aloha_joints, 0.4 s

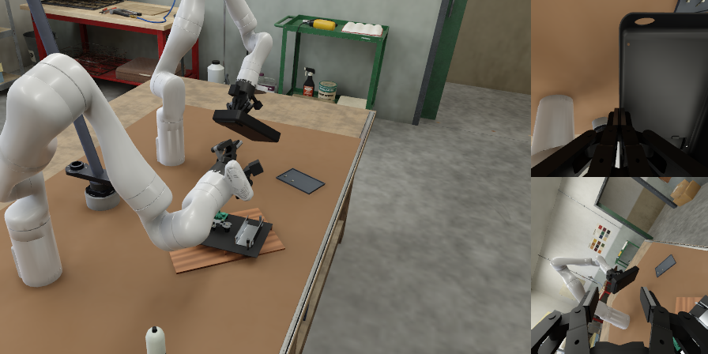R joints -25 48 -27 108 -75 76 90, 491 -76 310, 0 100 0, 50 0 -87, 59. L joints -66 28 -18 120 -19 67 1, 275 408 169, -2 -66 -75, 86 -40 32, 1. Camera 830 -972 829, -25 82 -51, 94 33 6
[-1.148, 0.480, -0.320, 2.098, -0.332, 1.175, 0.015, 0.01, -0.440, 0.830, -0.467, 1.893, -1.310, 1.327, 1.566, 0.69]

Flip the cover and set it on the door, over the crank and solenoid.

[-1.050, 0.583, -0.425, 2.131, -0.520, 1.144, -0.026, 0.00, -0.433, 0.831, -0.470, 1.896, -1.318, 1.319, 1.570, 0.69]
